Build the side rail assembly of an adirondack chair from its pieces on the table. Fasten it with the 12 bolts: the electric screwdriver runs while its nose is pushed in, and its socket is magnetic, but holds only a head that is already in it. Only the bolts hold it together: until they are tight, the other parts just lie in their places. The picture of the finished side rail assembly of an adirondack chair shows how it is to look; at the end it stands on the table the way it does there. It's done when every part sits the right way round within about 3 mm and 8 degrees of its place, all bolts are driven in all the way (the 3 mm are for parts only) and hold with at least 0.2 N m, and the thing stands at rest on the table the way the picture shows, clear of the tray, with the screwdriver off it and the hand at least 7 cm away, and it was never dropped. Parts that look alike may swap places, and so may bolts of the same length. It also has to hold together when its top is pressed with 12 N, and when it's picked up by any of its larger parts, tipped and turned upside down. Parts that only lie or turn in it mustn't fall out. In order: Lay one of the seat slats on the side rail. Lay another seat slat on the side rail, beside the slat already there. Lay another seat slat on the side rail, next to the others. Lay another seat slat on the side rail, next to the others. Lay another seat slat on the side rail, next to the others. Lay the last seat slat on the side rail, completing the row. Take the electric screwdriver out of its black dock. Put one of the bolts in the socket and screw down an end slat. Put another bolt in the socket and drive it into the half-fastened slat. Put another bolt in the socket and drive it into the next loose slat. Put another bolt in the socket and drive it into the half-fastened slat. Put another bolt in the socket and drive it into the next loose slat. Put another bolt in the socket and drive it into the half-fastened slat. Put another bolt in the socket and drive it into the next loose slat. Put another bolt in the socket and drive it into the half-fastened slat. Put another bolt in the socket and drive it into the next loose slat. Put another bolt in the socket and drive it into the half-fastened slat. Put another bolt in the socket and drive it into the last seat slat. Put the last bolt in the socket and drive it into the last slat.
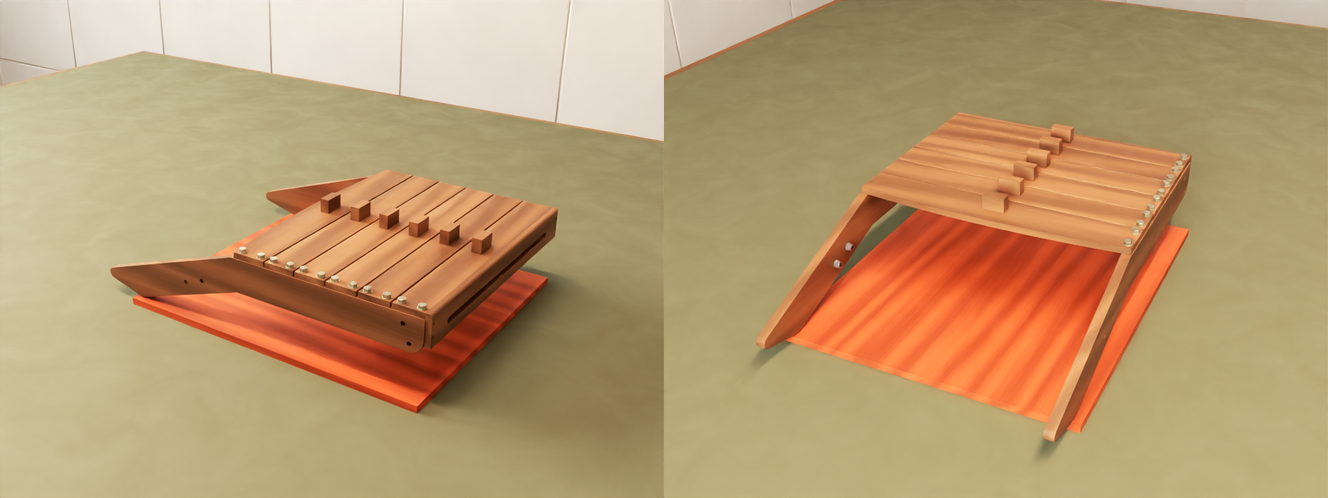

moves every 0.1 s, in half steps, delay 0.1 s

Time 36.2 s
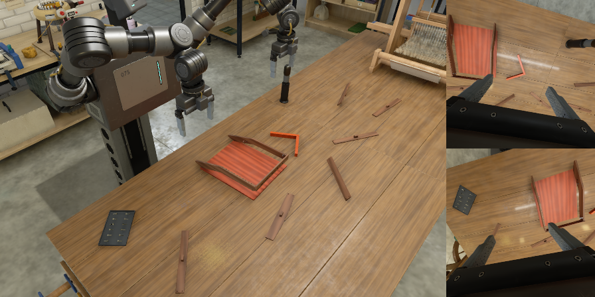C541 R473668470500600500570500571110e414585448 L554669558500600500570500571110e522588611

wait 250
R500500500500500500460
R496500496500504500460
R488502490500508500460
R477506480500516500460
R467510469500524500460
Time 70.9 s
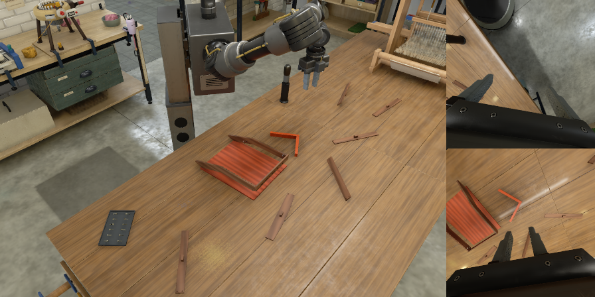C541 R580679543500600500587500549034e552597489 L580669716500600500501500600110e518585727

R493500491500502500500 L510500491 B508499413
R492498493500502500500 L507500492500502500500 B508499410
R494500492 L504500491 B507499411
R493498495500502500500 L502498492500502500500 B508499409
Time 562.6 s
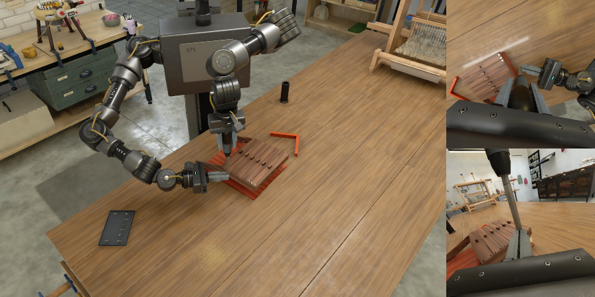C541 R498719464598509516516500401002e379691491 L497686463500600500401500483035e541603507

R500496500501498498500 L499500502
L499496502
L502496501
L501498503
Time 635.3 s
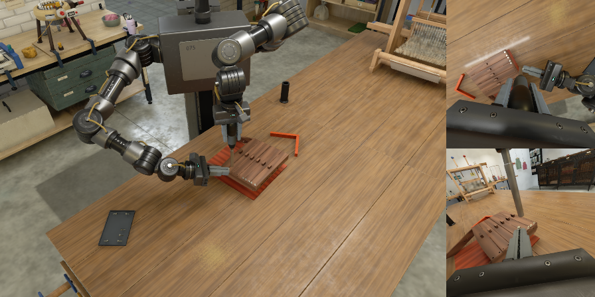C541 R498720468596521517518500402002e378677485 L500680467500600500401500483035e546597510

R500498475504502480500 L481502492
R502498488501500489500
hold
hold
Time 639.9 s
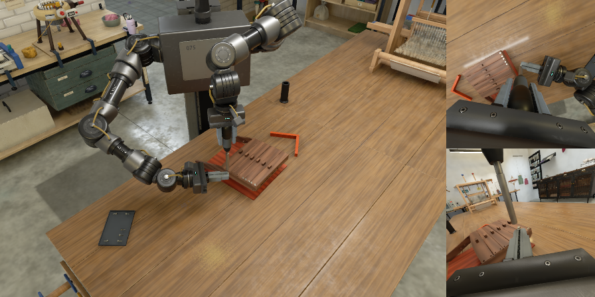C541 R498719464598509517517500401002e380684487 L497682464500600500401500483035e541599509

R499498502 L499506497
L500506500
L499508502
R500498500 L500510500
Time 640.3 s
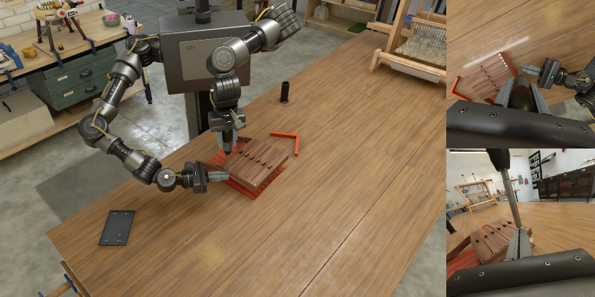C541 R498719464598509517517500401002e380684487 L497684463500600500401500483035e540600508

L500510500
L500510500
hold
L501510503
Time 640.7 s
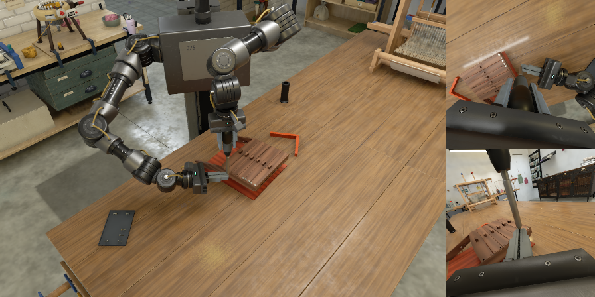C541 R497720464598509517517500401002e380683487 L497685463500600500401500483035e540601507

hold
L502508501
hold
hold
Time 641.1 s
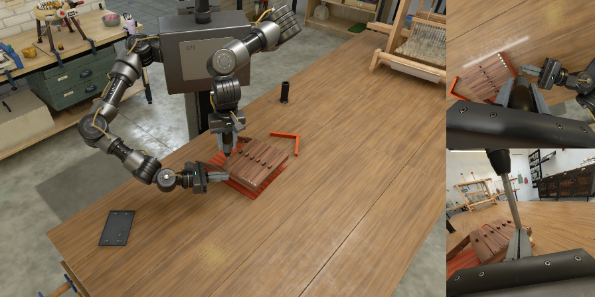C541 R498720464598509517517500401002e380683487 L497685463500600500401500483035e541601507

hold
hold
hold
hold
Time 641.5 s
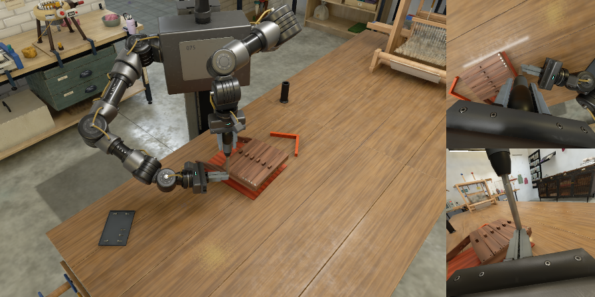C541 R497719464598509517517500401001e380683487 L497686463500600501401500483035e540601507

L500500500
L500496500
L502496501
R500498500501500498500 L501498503
hold
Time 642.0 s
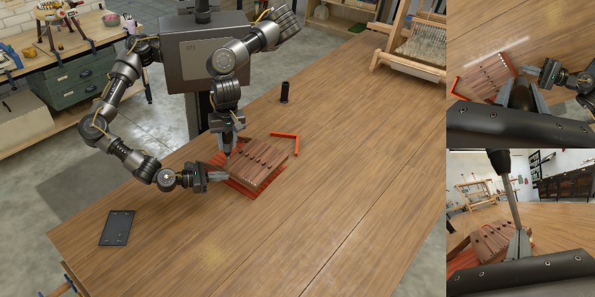C541 R498719464598509517517500401001e380683487 L497685463500600500401500483035e540601507

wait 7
R499498502
hold
hold
hold
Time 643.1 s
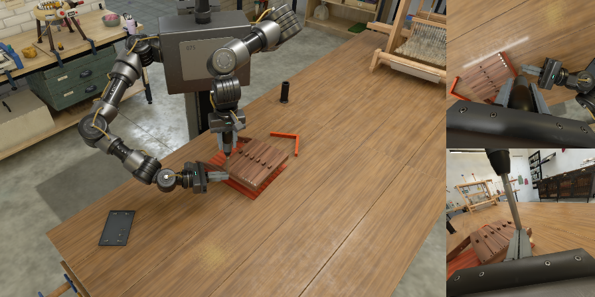C541 R497719464598508517517500401001e380684487 L497685463500600500401500483035e541601507

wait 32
R500500500500500500514
R500500500500500500509
hold
L500498500
hold
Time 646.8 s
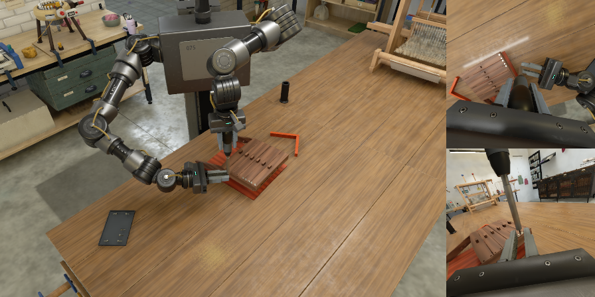C541 R498719464598508517517500401015e380684487 L497685463500600500401500483035e541601507

hold
hold
hold
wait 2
R499498502
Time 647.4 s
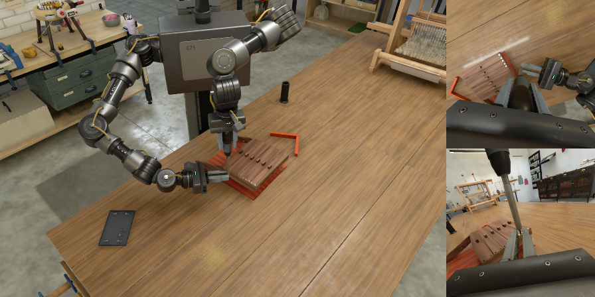C541 R497719464598508517517500401010e380684487 L497685463500600500401500483035e541601507

R493498501
R485498499
R475498496504500502500
R465498493509502505500 L503500506
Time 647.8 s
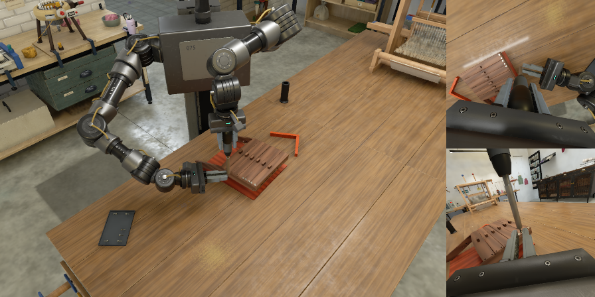C541 R496719463598508517517500401010e379683488 L497685463500600500401500483035e541601507

R453498486518504512500 L511504513
R444502482530506520500 L522510523
R438504476543508530500 L530516534e547498505
R437508473554512535500 L537522542
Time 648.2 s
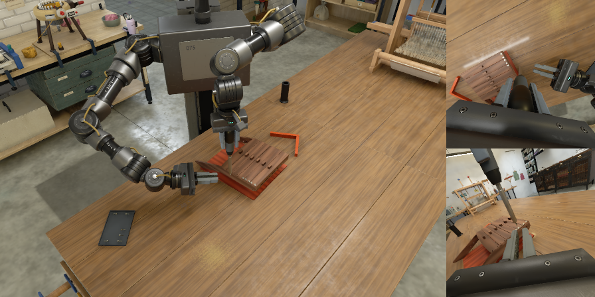C541 R486719461598515516513516402010e373680489 L500687466500600500401500483035e544601507

R435508470562518542500 L537522545
R431508468567524545500e475442496 L535518541
R431508468568528547500 L526512532
R431510468568534547500 L516508520
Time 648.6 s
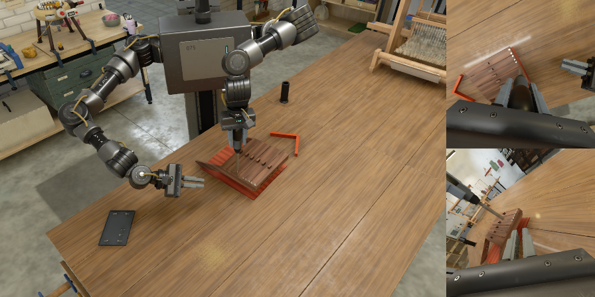C541 R475721456594532514496551414010e367671489 L506691473500600500401500483035e554601508

R431512468567538549500 L509504509
R431510468563540547500
R431510468560544545500
R431510468557550546500
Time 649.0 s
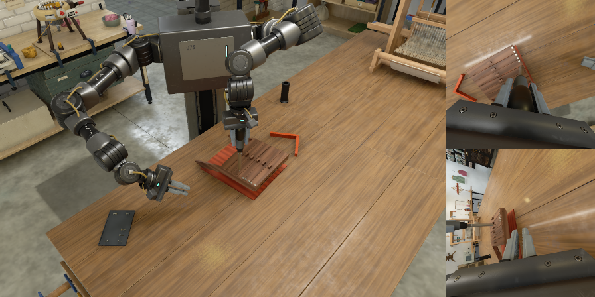C541 R460723448581557512454576454010e365662488 L508692476500600500401500483035e557602508

R430508470554554547500
R429506467551556545500
R429508467549560544500
R429508467543562543500
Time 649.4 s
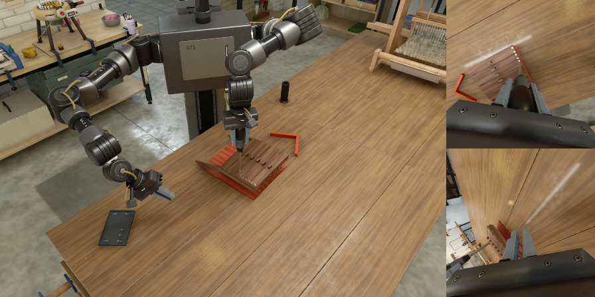C541 R448724443568573509427568497010e365655487 L508692476500600500401500483035e557602508

R429508467538566543500
R427506466536570544500
R429506467532572542500
R429504467529572540500
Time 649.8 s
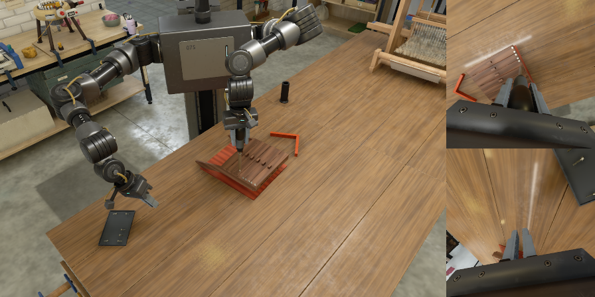C541 R433726436546589505423536552010e369650484 L508692476500600500401500483035e557602508

R429506467522574539500
R427506468518576539500e535470485
R428508469513576539500 Le499498502
R431510468510574537500e541468483
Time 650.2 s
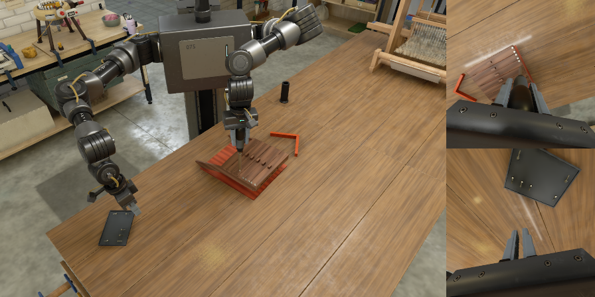C541 R420727430527596503448512585010e375646482 L508692476500600500401500483035e557601508

R440522473505566532500
R451524474502556526500e539490487
R461538484500542521500
R473544490500528513500
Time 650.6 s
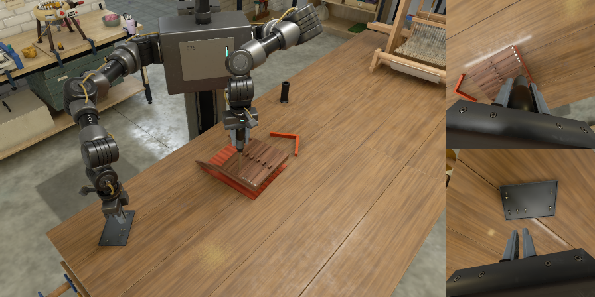C541 R407731424505600500493500600010e382643479 L508692476500600500401500483035e557601509

R485548494500516509500
R492544498
R498532499499502502500
R500522500
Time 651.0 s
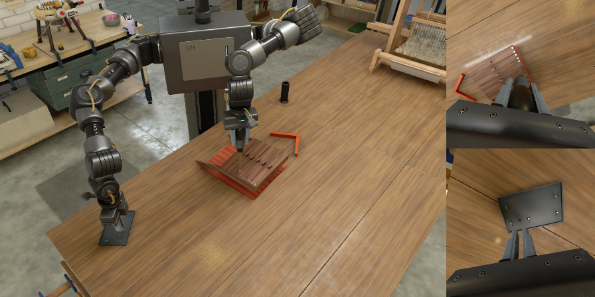C541 R405738423500600500503500600010e386648477 L508692476500600500401500483035e557601509

hold
hold
hold
hold
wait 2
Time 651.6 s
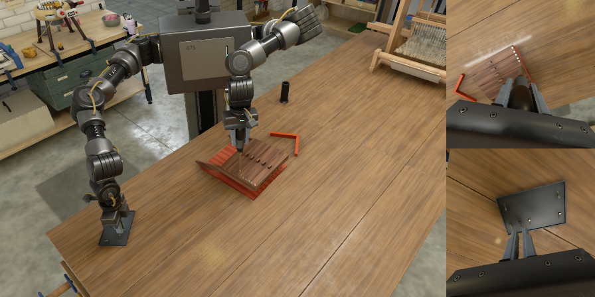C541 R405741423500600500503500600010e387650477 L508692476500600500401500483035e557601509

hold
hold
hold
hold
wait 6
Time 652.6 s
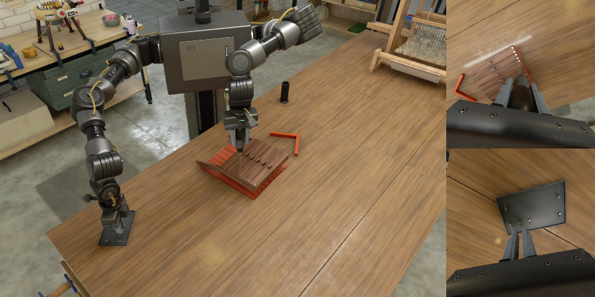C541 R405741423500600500503500600010e387650477 L508692476500600500401500483035e557601509

hold
hold
hold
hold
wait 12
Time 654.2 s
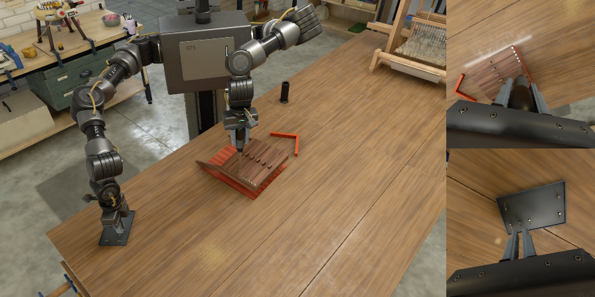C541 R405741423500600500503500600010e387650477 L508692476500600500401500483035e557601509

hold
hold
hold
hold
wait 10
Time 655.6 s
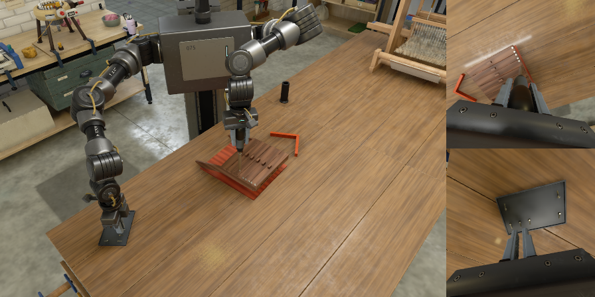C541 R405741423500600500503500600010e387650477 L508692476500600500401500483035e557601509

hold
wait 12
R502506501 L500502500
R502512501 L500506500
R504524502 L499512497
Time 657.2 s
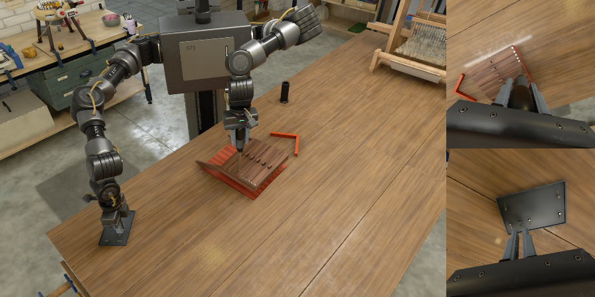C541 R405742423500600500503500600010e387650477 L508692476500600500401500483035e557602509

R502530501 L500516496
R502532501 L500516496
R500526500 L499514497
R502520501 L498510499
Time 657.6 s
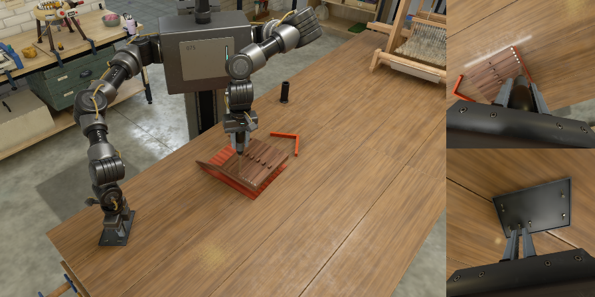C541 R405747423500600500503500600010e388653477 L508695475500600500401500483035e557604507

R502514501 L500508500
R501510503 L500506500
hold
R500502500 L499502502
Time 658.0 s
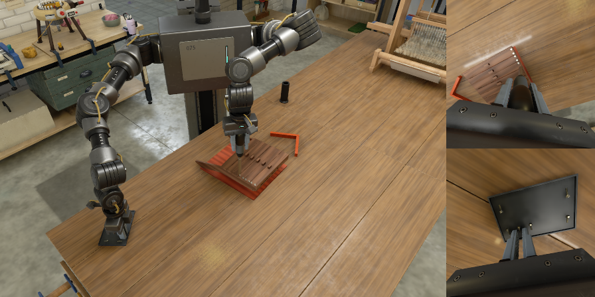C541 R405750423500600500503500600010e389656477 L508697475500600500401500483035e557605507

L499502502
hold
hold
hold
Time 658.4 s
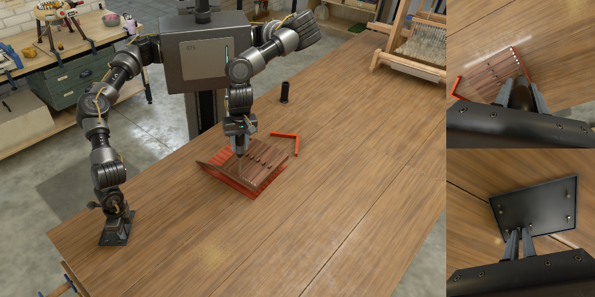C541 R405750423500600500503500600010e389656477 L508698475500600500401500483035e557605506

hold
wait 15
R500500500500500500497
L502498501
R500500500500500500497 L501496503
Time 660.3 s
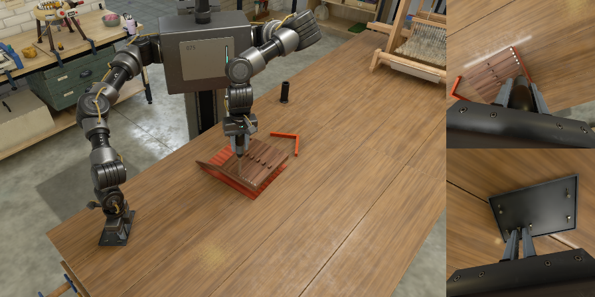C541 R405750423500600500503500600009e389656477 L508698475500600500401500483035e557605506

R500500500500500500497
hold
hold
L500500500
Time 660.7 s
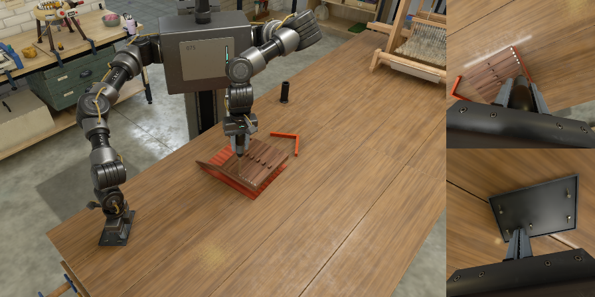C541 R405750423500600500503500600002e389656477 L508697475500600500401500483035e557605507

L500502500
L500504500
hold
hold
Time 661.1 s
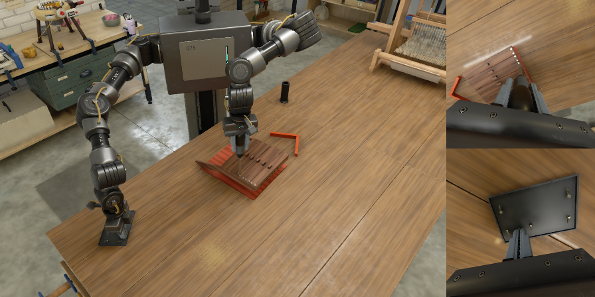C541 R405750423500600500503500600002e389656477 L508698475500600500401500483035e557606506

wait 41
L500500500
L500502500
L500504500
L500504500
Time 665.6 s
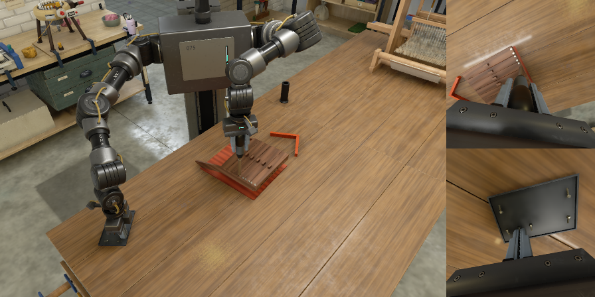C541 R405750423500600500503500600002e389656477 L508699475500600500401500483035e557606506

L500504500
L499502502
hold
hold
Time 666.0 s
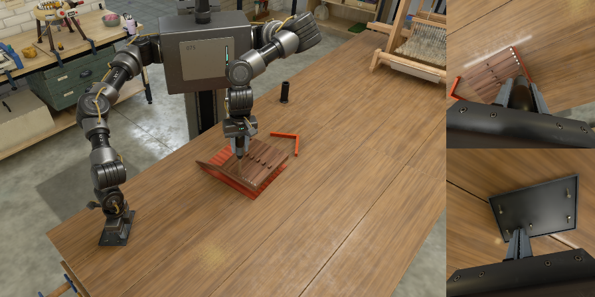C541 R405750423500600500503500600002e389656477 L508699475500600500401500483035e557607506

L500500500
hold
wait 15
R499498502 L500502500
R499492502 L500506500
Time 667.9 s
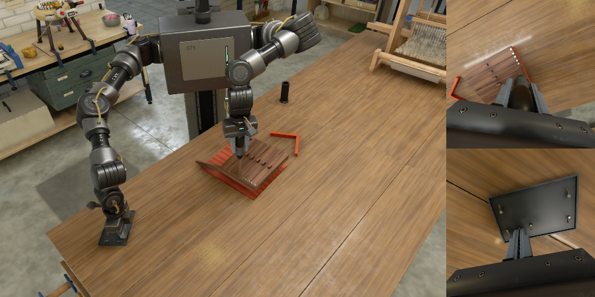C541 R405750423500600500503500600002e389656477 L508699475500600500401500483035e557607506

R503480504 L500508500
R509462505e488466501 L500510500
R515444510500498500500 L500510500
R522426518501494498500 L500510500
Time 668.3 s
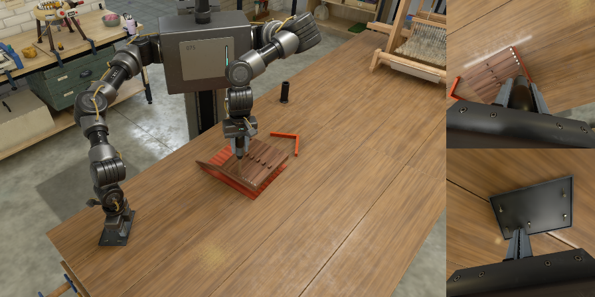C541 R406747424500600500503500600002e387653477 L508700475501600500401501483035e557607506

R533420527501484494500
R545428535500468491500
R554446543500450487500
R567466549500432479500
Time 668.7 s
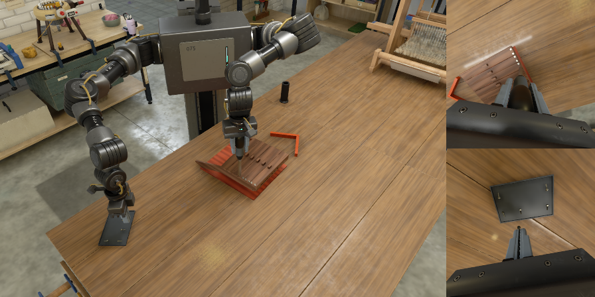C541 R410734428502600499496501600002e382643479 L508700475501600500401501483035e556608506

R576480556497418476500 L500508500
R579490560492412473500 L500508500
R583492562488410471500e470494514 L500508500
R579492560485412469500 Le502500496
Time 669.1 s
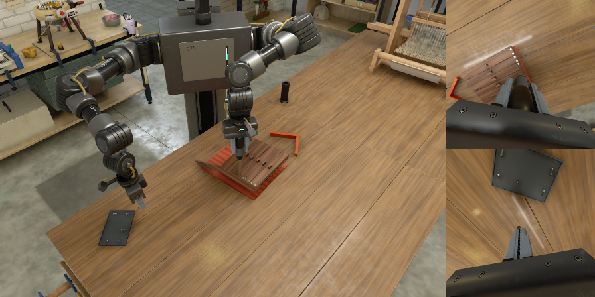C541 R423728437514599501453506588002e375640482 L508701475500600500401500483035e557608506

R583490560480410469500 L500510500
R581490561477412470500
R582492564474414468500 L500510500
R582490564469414468500
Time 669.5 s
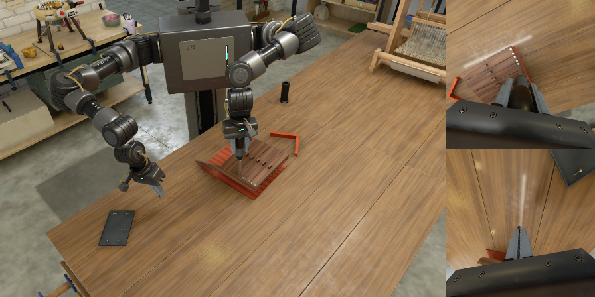C541 R441726451533594504413529539002e371639484 L508701475500600500401500483035e557607505

R582488564466416466500
R580486563461418466500 L502508501
R580488563459420467500
R581488561455422465500
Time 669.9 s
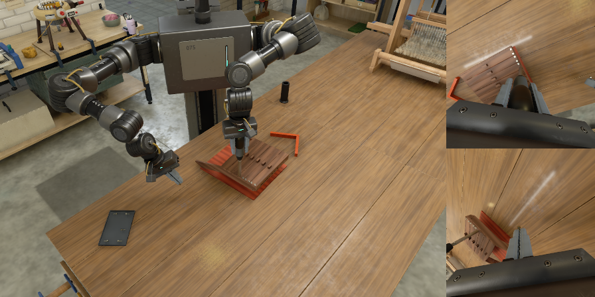C541 R456724463549587507415550480002e369642485 L508701475501600500401501483035e556608505

R581488561451426465500e506520497 L500508500
R579488560449428464500
R579486560445430464500 L500510500
R579488560443434463500
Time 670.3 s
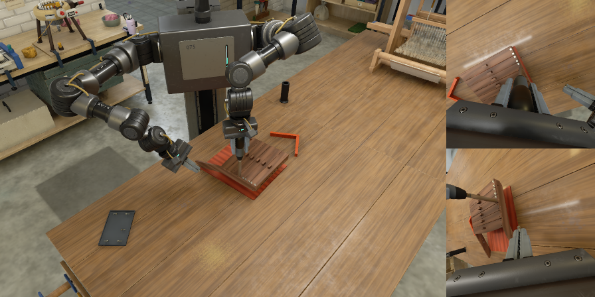C541 R469721474562578509445551434002e370646484 L508701475500600500401500483035e557607505

R578488557443438463500
R577494555444444465500
R574502548448452470500
R567514540459464476500e542542486
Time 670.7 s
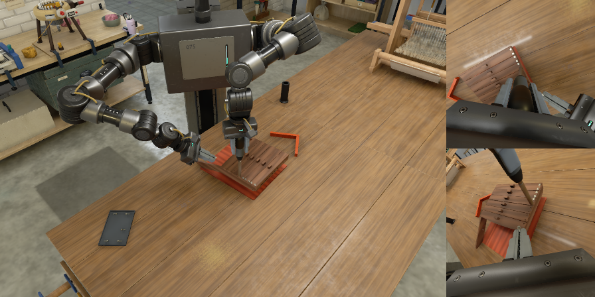C541 R486719486576564512496523403002e374653482 L508701475500600500401500483035e557607505

R557528530471476482500
R542538518485486490500
R528540508
R514538503
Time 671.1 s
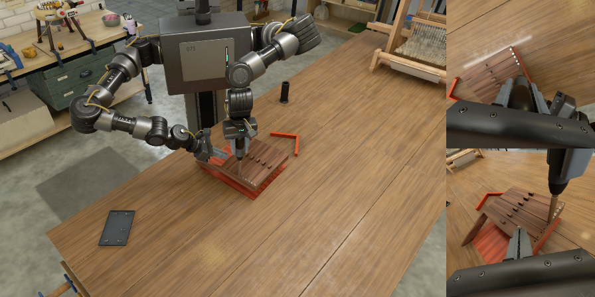C541 R497723493581557514516501401002e382661480 L508701475500600500401500483035e557608506

R505530503
R502520501
R500514500
R499508497
